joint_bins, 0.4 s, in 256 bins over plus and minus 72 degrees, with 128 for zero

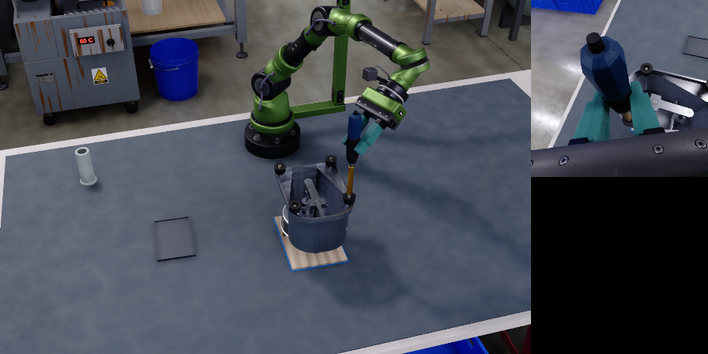R joints -38 34 -27 59 -66 99 -127, 528 46 349, 33 -70 -63, -90 -43 0, 28. Camera 1641 -423 1209, -76 19 -62, 25 97 -2

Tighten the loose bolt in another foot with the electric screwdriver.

128 128 128 130 128 126 130 1
